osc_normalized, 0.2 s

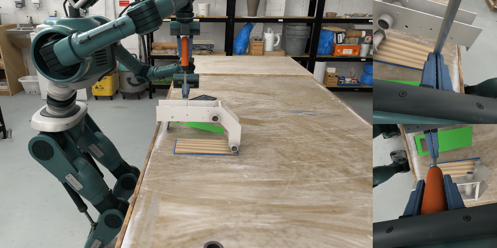R 437 12 334, 1 0 -100, 100 8 1, 29. L 439 24 165, 0 -93 -36, -100 0 0, 1. Base. Camera 487 -1218 560, -3 92 -39, 100 4 0

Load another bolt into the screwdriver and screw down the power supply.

[0.000, 0.000, 0.000, 0.000, 0.000, 0.000, 0.99, 0.001, 0.000, -0.002, 0.000, 0.000, 0.000, 0.84, 0.000, 0.000, 0.000]
